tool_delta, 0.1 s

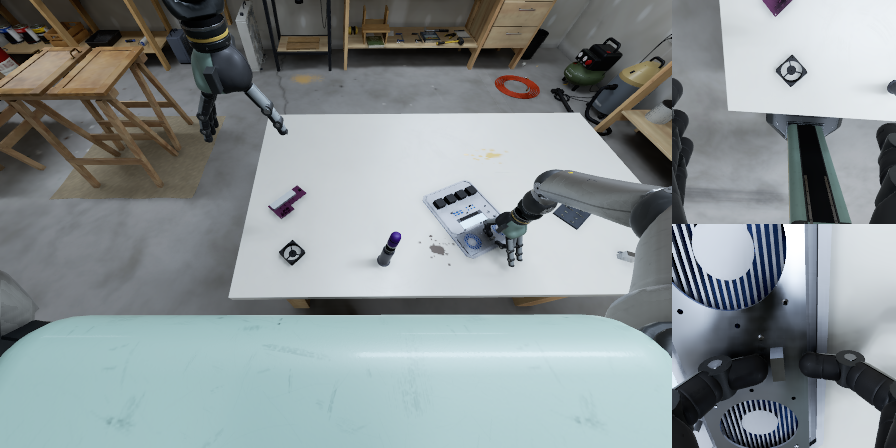R 586 760 365, 1 100 -4, 41 -5 -91, 19, tips 0 -19 129, 23 98 133, 0 17 130, -23 102 129. L -189 306 405, 0 100 0, 100 0 0, 126, tips 0 76 145, 23 -74 147, 0 -74 147, -23 -74 147. Base. Head 0 60. Camera 773, 0 87 50, 100 0 0

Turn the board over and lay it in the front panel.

R500500496500500500499t500500500i500504496m500501500r500500500 L500500500 B500500500
